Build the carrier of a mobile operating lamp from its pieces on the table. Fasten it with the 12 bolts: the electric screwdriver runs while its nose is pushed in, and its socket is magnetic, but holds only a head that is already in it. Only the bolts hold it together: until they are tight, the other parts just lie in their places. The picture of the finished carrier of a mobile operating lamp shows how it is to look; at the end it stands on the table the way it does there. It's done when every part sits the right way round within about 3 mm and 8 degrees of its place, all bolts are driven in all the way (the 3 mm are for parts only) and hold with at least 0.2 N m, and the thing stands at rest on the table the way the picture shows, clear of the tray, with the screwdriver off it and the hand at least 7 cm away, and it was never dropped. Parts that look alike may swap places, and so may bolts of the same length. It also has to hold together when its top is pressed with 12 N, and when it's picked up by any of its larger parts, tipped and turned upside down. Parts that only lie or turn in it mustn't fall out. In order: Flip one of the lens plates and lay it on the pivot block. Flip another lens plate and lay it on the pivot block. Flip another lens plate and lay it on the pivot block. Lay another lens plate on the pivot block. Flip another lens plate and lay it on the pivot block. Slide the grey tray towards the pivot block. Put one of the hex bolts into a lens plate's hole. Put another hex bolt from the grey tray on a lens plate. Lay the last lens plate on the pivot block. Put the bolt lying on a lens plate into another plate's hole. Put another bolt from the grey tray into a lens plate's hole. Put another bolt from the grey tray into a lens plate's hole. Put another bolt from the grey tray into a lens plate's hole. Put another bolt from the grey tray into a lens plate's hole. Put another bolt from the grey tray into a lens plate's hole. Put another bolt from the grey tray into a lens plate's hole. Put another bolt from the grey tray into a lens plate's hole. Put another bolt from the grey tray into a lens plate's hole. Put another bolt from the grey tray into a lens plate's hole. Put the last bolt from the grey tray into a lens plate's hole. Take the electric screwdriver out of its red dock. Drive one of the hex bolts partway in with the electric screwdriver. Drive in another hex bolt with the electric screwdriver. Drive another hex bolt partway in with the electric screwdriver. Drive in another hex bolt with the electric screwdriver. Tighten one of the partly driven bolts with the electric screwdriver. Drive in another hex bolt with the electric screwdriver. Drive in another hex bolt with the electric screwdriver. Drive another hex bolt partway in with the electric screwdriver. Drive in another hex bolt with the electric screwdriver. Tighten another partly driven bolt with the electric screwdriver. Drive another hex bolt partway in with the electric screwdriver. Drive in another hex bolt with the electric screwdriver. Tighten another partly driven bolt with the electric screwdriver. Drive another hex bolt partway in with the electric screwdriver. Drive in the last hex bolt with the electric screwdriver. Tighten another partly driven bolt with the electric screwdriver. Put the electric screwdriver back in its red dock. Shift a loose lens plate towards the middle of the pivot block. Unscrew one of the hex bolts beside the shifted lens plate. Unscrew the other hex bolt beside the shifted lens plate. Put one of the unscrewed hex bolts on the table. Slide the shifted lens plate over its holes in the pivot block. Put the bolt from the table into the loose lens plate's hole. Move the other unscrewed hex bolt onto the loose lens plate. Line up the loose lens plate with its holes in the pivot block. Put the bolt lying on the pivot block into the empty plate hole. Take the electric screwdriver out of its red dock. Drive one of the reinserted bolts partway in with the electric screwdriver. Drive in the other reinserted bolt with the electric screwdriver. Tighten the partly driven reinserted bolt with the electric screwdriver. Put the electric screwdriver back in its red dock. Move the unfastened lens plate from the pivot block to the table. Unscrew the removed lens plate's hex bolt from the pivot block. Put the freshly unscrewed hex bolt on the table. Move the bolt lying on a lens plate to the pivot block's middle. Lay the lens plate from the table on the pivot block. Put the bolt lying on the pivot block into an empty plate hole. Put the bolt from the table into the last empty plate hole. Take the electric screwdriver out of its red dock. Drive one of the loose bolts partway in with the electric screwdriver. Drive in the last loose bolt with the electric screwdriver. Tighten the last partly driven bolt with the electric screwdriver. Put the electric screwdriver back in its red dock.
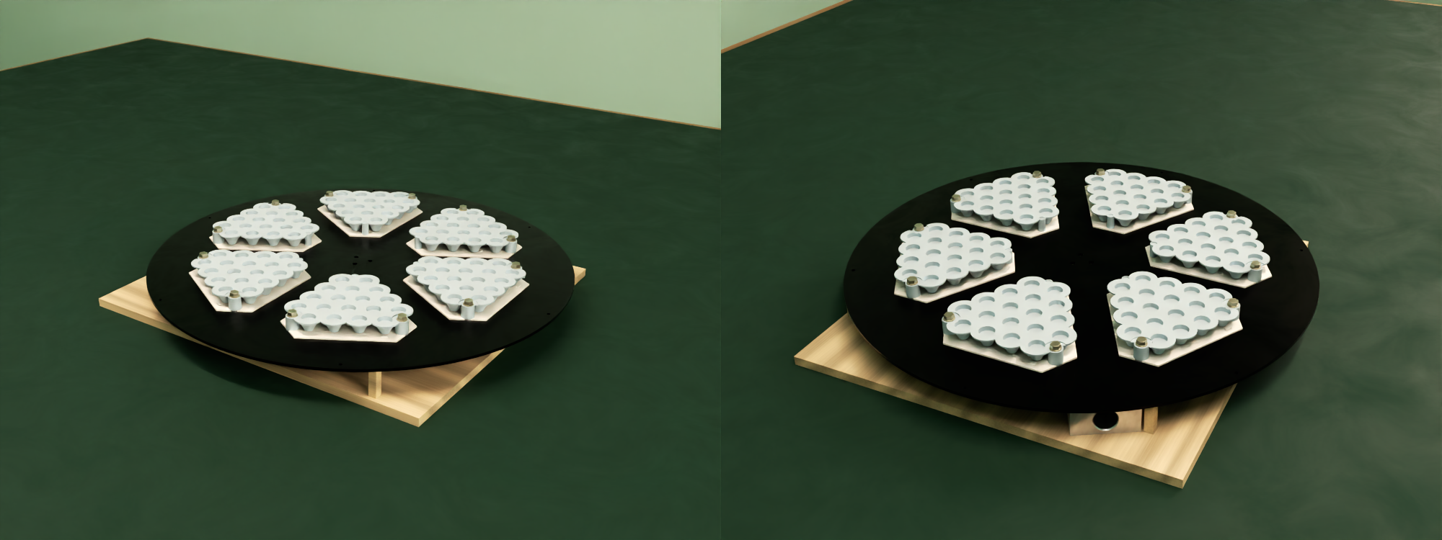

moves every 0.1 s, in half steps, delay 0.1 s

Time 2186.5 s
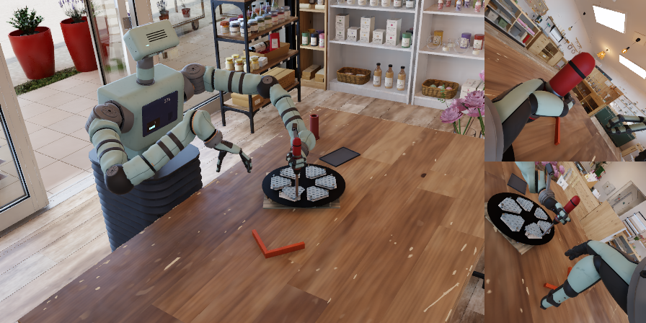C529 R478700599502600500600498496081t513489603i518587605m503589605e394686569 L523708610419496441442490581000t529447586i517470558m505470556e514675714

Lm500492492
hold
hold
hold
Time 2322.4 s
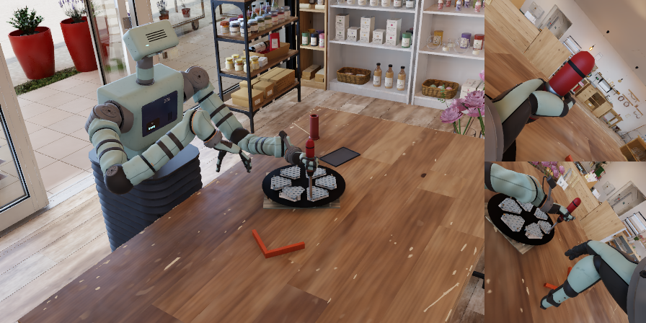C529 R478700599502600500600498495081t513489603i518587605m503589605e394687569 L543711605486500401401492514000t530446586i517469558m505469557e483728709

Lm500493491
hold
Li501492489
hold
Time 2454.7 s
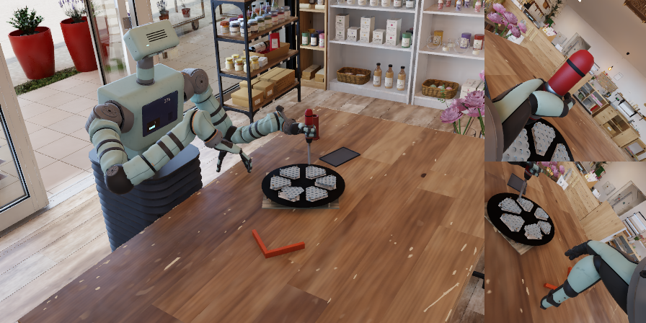C529 R478700599502600500600498496081t513489603i518587605m503589605e394686569 L552708661512500401401491488000t529447586i517470558m504470557e471740742

L497504500
L497504500
L497504503
L497504503
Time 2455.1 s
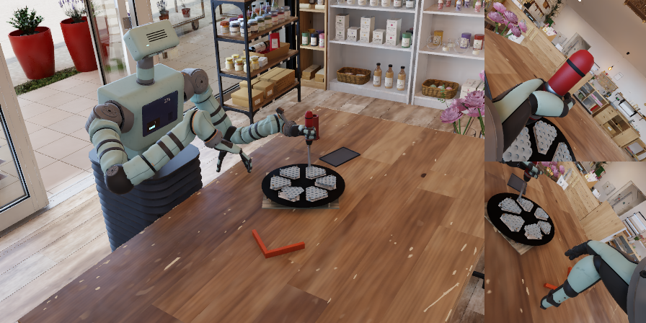C529 R478700599502600500600498496081t513489603i518587605m503589605e394686569 L552710661512500401401491488000t529447586i517470558m504470557e470740743

L499508501
L500510500
L500508500499500501500
L501506501
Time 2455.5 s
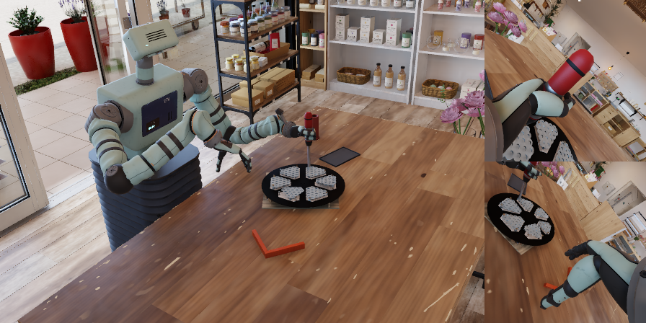C529 R478700599502600500600498495081t513489603i518587605m503589605e394687569 L551711661512500401401491488000t529447586i517470558m505470557e470740743

L501506501i501492488
hold
hold
hold
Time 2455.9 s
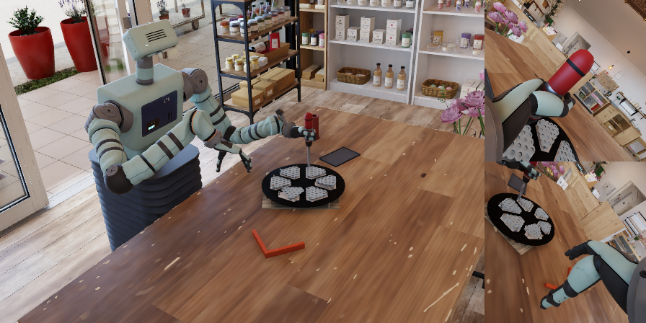C529 R478700599502600500600498495081t513489603i518587605m503589605e394687569 L552711661512501401401491488000t529447586i517470558m505470557e470740743

hold
L500504503
hold
hold
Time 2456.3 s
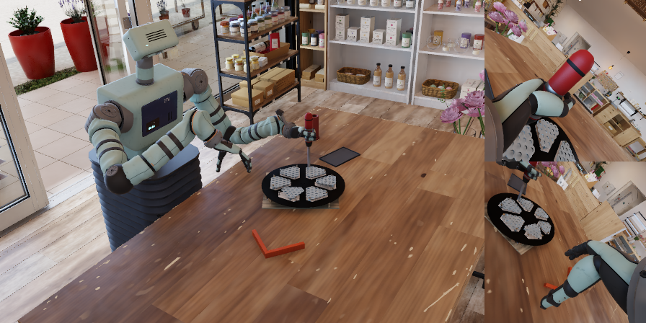C529 R478700599502600500600498496081t513489603i518587605m503589605e394687569 L551712661512500401401491488000t529447586i517470558m505470557e470740743

hold
L500502500
L500500500
L500496500
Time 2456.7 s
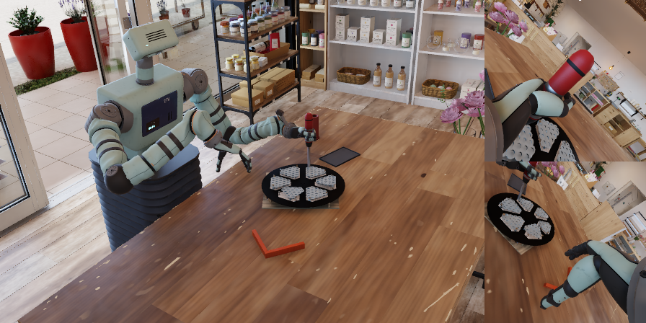C529 R478700598502600500600498495081t513489603i518587605m503589605e394687569 L552712660513500401401491487000t529447586i517469558m505470558e470740742

L499494501
L499492501500502500500
L499490501
L499488501
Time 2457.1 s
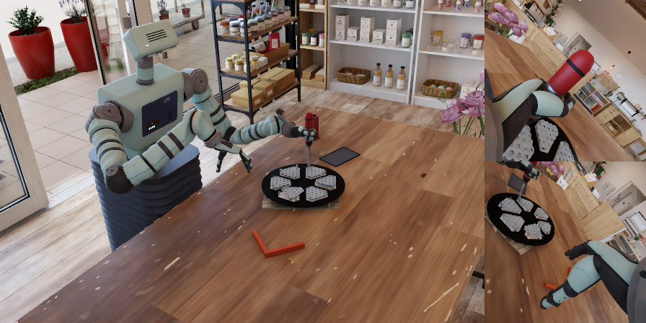C529 R478700599502600500600498496081t513489603i518587605m503589605e394687569 L552711660513501401401491487000t529447586i517470558m504470557e470740742

L497484503i502492489
L494480503
L494480503
L496484501
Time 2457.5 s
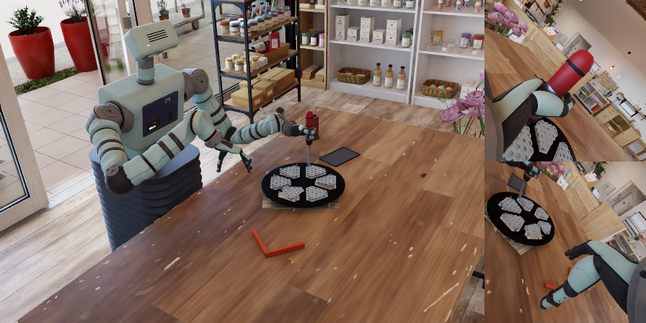C529 R478700599502600500600498496081t513489603i518587605m503589605e394686569 L552709661512500401401491488000t529447586i517470558m504470557e471740742

L497490500
Li501492489
hold
hold
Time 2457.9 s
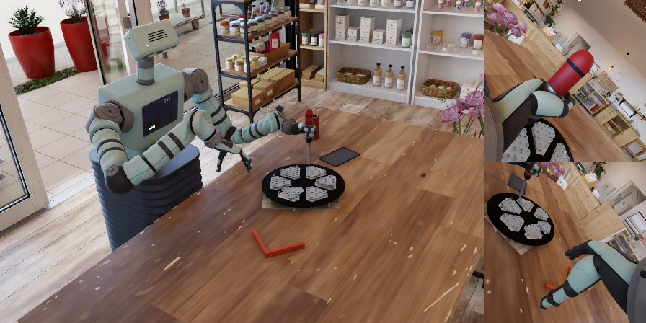C529 R478700599502600500600498496081t513489603i518587605m503589605e394686569 L552707661512500401401491488000t529447586i517470558m504470557e471740742

hold
L497496500
hold
Lm501492491
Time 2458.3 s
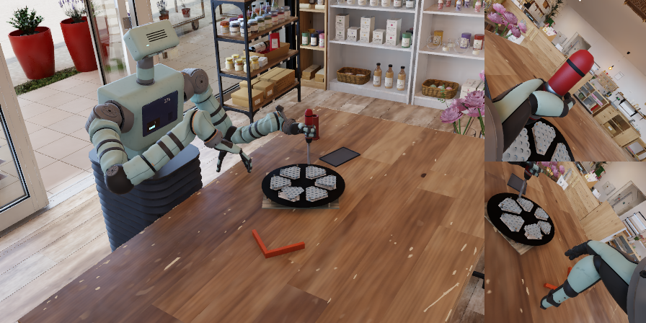C529 R478700599502600500600498495081t513489603i518587605m503589605e394686569 L551707661512500401401491488000t529447586i517470558m504470557e471740742

hold
hold
hold
hold
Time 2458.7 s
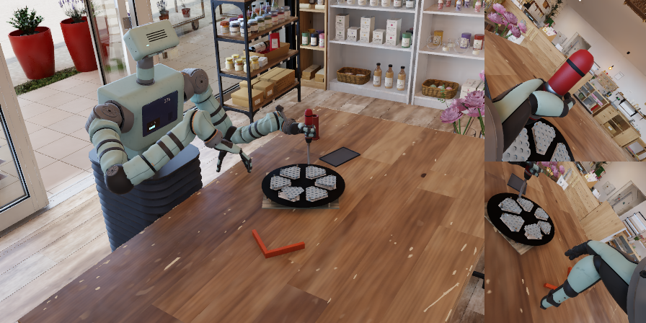C529 R478700599502600500600498496081t513489603i518587605m503589605e394686569 L551707661512500401401491488000t529447586i517470558m505470557e471740742

hold
Lm500492491
hold
hold
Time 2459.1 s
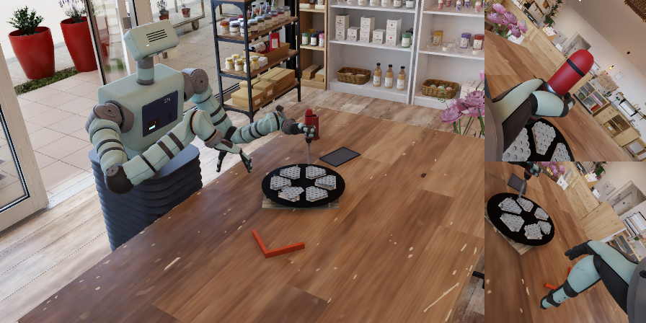C529 R478700599502600500600498495081t513489603i518587605m503589605e394686569 L551707661512500401401491488000t529447586i517470558m505470557e471740742

hold
hold
hold
hold
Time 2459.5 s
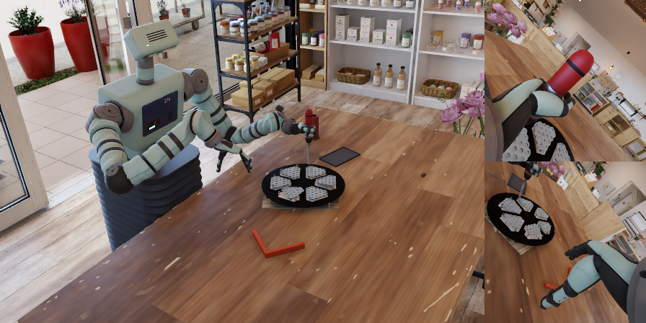C529 R478700599502600500600498495081t513489603i518587605m503589605e394686569 L551707661512500401401491488000t529447586i517470558m505470557e471740742

hold
hold
Lm500492491
hold
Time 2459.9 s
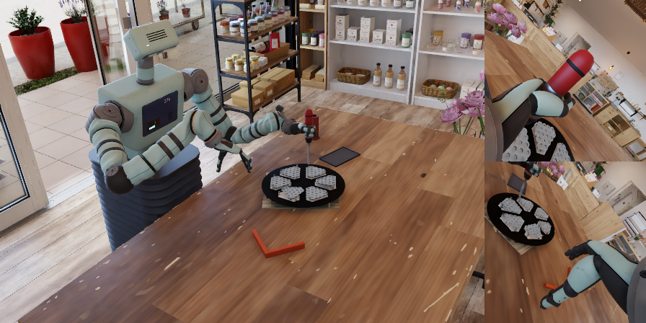C529 R478700599502600500600498495081t513489603i518587605m503589605e394686569 L551707661512500401401491488000t529447586i517470558m505470557e471740742

hold
hold
hold
hold
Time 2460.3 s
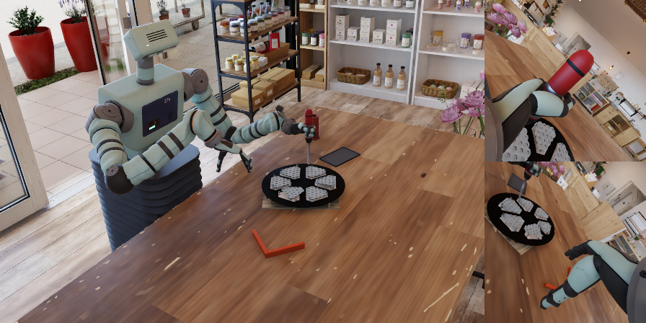C529 R478700599502600500600498495081t513489603i518587605m503589605e394686569 L551707661512500401401491488000t529447586i517470558m505470557e471740742

hold
Li501492489
L500492500
L504488499
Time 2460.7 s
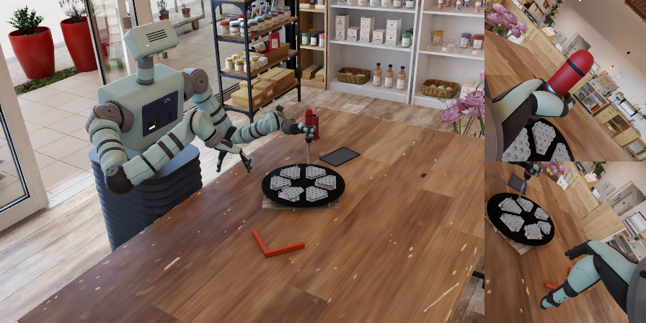C529 R478700599502600500600498495081t513489603i518587605m503589605e394686569 L551707661512500401401491488000t529447586i517470558m505470557e472740742

L517486486500504500500
L531488472500506500500
L544494465501508499500
L550498462501510499500
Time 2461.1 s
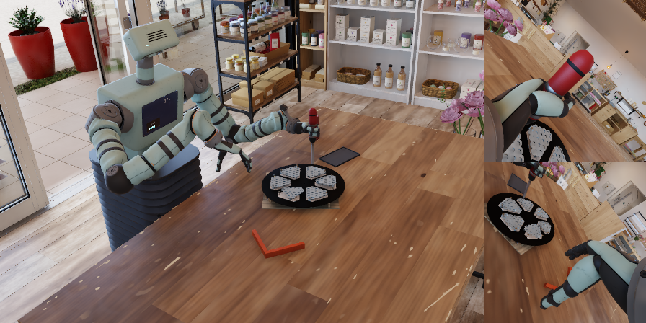C529 R478700599502600500600498495081t513489603i518587605m503589605e394686569 L557706656509500400401491491000t529447586i517470558m505470557e480735740

L537502472501508501500
L521502485
L509502494
L499502499501500499500
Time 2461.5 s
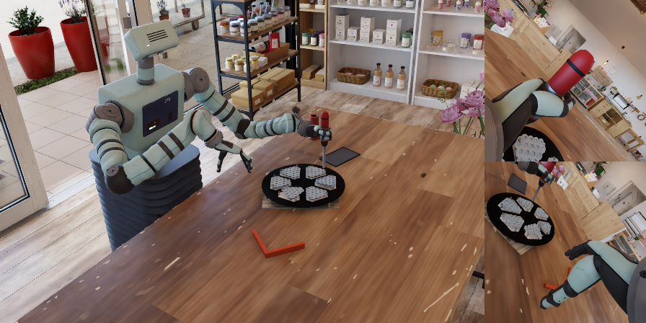C529 R479700599502600500600498496081t513489603i518587605m503589605e394686569 L565707650504500400401491496000t529447586i517470558m505470557e487730738

hold
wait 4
L496496501
hold
hold
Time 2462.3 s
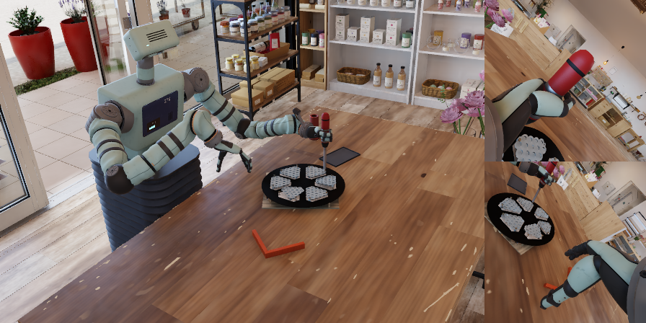C529 R478700599502600500600498496081t513489603i518587605m503589605e394686569 L564708650504500400400491496000t529447586i517470558m505470557e486731739

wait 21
L499498501
L500502500
L499504501
L499502501
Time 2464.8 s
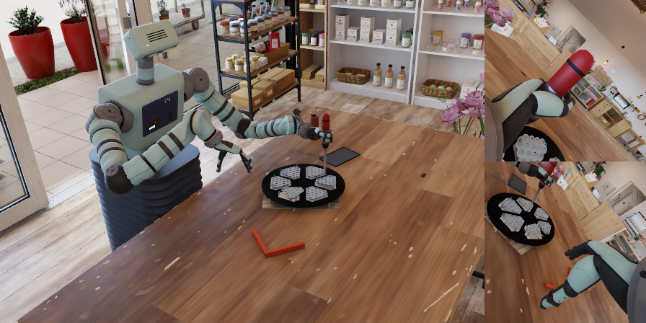C529 R478700599502600500600498495081t513489603i518587605m503589605e394686569 L565709650504500400400491496000t529447586i517470558m505470557e486730739

L499502501
L497502500500500500500
L499506501
L500510500
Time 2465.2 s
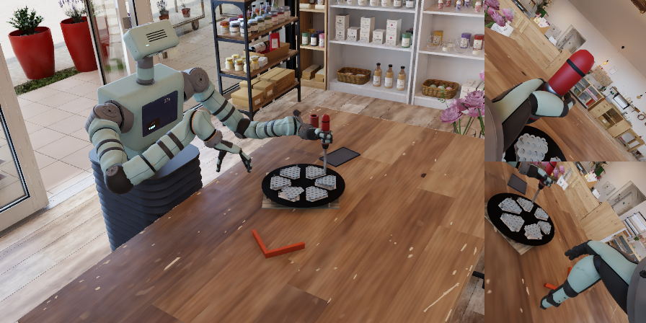C529 R478700599502600500600498495081t513489603i518587605m503589605e394686569 L565710650504500400400491496000t529447586i517470558m505470557e486730739

L500510500499500501500
hold
L499504501
L499504501
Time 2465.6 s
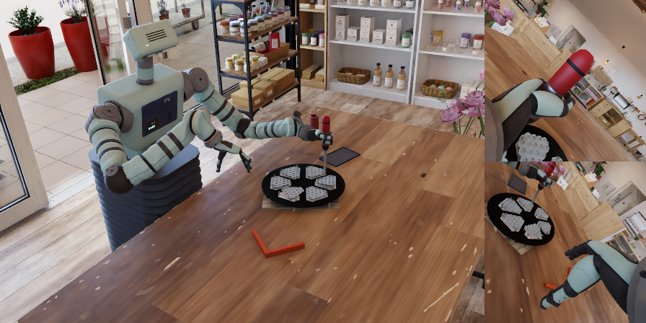C529 R478700599502600500600498495081t513489603i518587605m503589605e394687569 L565711650504500400400491496000t529447586i517470558m505470557e486730739

hold
L497504500
hold
hold
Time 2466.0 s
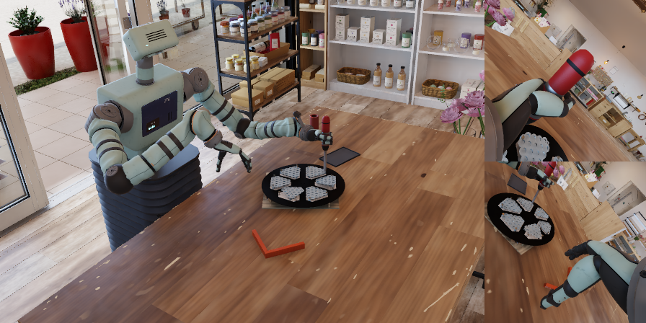C529 R478700599502600500600498495081t513489603i518587605m503589605e394687569 L565711650504500400400491496000t529447586i517470558m505470557e486731739

hold
hold
hold
hold
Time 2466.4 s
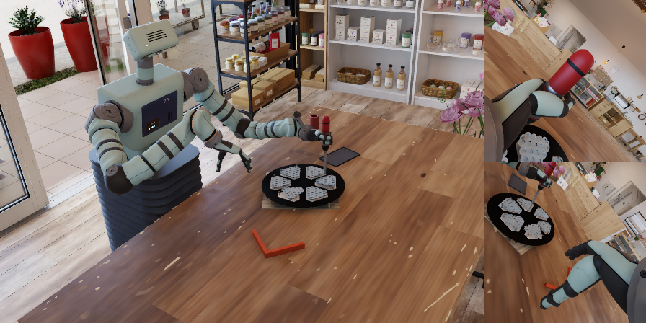C529 R478700599502600500600498496081t513489603i518587605m503589605e394687569 L565711650504500400400491496000t529447586i517470558m505470557e486731739

hold
hold
hold
hold
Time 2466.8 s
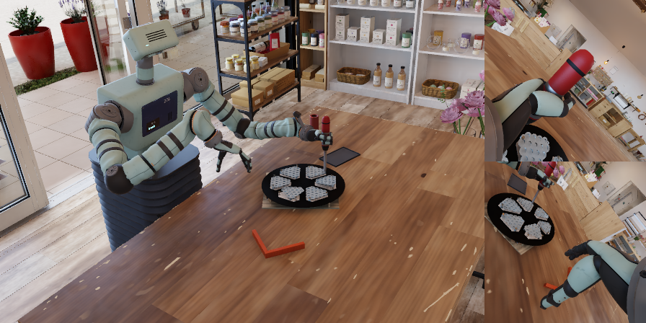C529 R478700599502600500600498496081t513489603i518587605m503589605e394687569 L565711650504500400400491496000t529447586i517470558m505470557e486731739

L497500503
L497496503
L499492501500502500500
L499490501
